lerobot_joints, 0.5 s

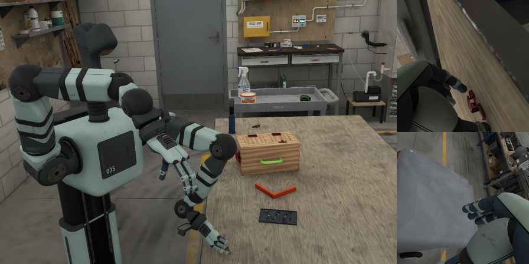R joints 162 15 37 96 44 -30 -13, 530 -141 473, 0 0 -100, 100 0 0, 81, tips 13 -10 103, 18 89 104, 3 89 105, -11 90 102. L joints 87 9 4 123 -28 94 -93, 382 225 11, 44 60 -67, -81 59 -1, 32, tips 12 -9 105, 12 -69 106, 5 -37 60, -9 -34 53. Torso joints 755. Base. Camera 1107 -723 892, -62 71 -34, 77 64 -5
{"right_j1.pos": 162.1, "right_j2.pos": 14.9, "right_j3.pos": 36.5, "right_j4.pos": 95.7, "right_j5.pos": 44.2, "right_j6.pos": -29.7, "right_j7.pos": -13.2, "right_grip.pos": 100, "right_thumb_x.pos": 12.6, "right_thumb_y.pos": -10.3, "right_thumb_z.pos": 103.3, "right_index_x.pos": 17.7, "right_index_y.pos": 89.0, "right_index_z.pos": 104.3, "right_middle_x.pos": 3.3, "right_middle_y.pos": 89.5, "right_middle_z.pos": 105.3, "right_ring_x.pos": -10.5, "right_ring_y.pos": 89.9, "right_ring_z.pos": 102.2, "left_j1.pos": 87.5, "left_j2.pos": 8.7, "left_j3.pos": 4.4, "left_j4.pos": 122.7, "left_j5.pos": -28.3, "left_j6.pos": 93.5, "left_j7.pos": -93.1, "left_grip.pos": 39, "left_thumb_x.pos": 12.1, "left_thumb_y.pos": -8.5, "left_thumb_z.pos": 104.8, "left_index_x.pos": 12.3, "left_index_y.pos": -69.1, "left_index_z.pos": 105.5, "left_middle_x.pos": 5.2, "left_middle_y.pos": -36.7, "left_middle_z.pos": 60.0, "left_ring_x.pos": -8.6, "left_ring_y.pos": -34.1, "left_ring_z.pos": 52.6, "t1.pos": 755.3, "forward.pos": 0.0, "left.pos": 0.0, "turn_left.pos": 0.0}

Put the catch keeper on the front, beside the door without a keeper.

{"right_j1.pos": 162.1, "right_j2.pos": 14.9, "right_j3.pos": 36.5, "right_j4.pos": 95.8, "right_j5.pos": 44.2, "right_j6.pos": -29.7, "right_j7.pos": -13.2, "right_grip.pos": 100, "right_thumb_x.pos": 12.5, "right_thumb_y.pos": -10.2, "right_thumb_z.pos": 103.3, "right_index_x.pos": 17.8, "right_index_y.pos": 89.0, "right_index_z.pos": 104.3, "right_middle_x.pos": 3.3, "right_middle_y.pos": 89.5, "right_middle_z.pos": 105.3, "right_ring_x.pos": -10.6, "right_ring_y.pos": 89.9, "right_ring_z.pos": 102.2, "left_j1.pos": 89.3, "left_j2.pos": 9.1, "left_j3.pos": 4.1, "left_j4.pos": 124.3, "left_j5.pos": -28.5, "left_j6.pos": 92.2, "left_j7.pos": -92.9, "left_grip.pos": 39, "left_thumb_x.pos": 12.1, "left_thumb_y.pos": -8.6, "left_thumb_z.pos": 104.8, "left_index_x.pos": 12.3, "left_index_y.pos": -68.9, "left_index_z.pos": 105.4, "left_middle_x.pos": 5.2, "left_middle_y.pos": -36.8, "left_middle_z.pos": 61.4, "left_ring_x.pos": -8.6, "left_ring_y.pos": -34.2, "left_ring_z.pos": 54.6, "t1.pos": 755.4, "forward.pos": 0.1, "left.pos": 0.0, "turn_left.pos": 0.0}
